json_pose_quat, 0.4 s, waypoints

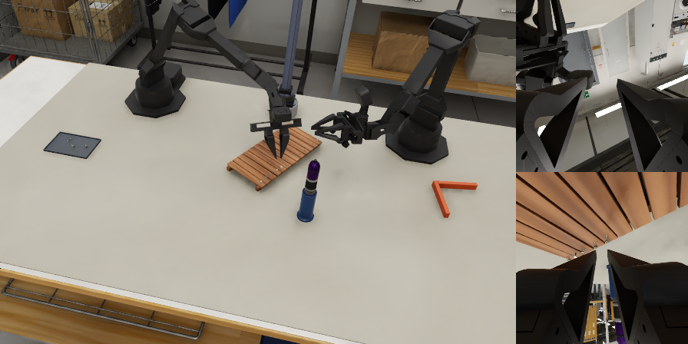R 317 33 66, 53 26 -81, -42 91 2, 13. L 333 134 196, 34 -94 1, 91 33 26, 36. Camera 1261 138 887, -72 -12 -69, -21 98 4
{"right": {"position": [0.317, 0.033, 0.066], "rotation": [0.300, -0.200, 0.930, 0.073], "gripper": 0.013}, "left": {"position": [0.333, 0.134, 0.196], "rotation": [0.628, 0.477, 0.520, -0.328], "gripper": 0.036}}

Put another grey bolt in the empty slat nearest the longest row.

{"right": {"position": [0.321, 0.005, 0.074], "rotation": [0.285, -0.071, 0.953, 0.079], "gripper": 0.016}, "left": {"position": [0.332, 0.133, 0.196], "rotation": [0.631, 0.474, 0.520, -0.326]}}
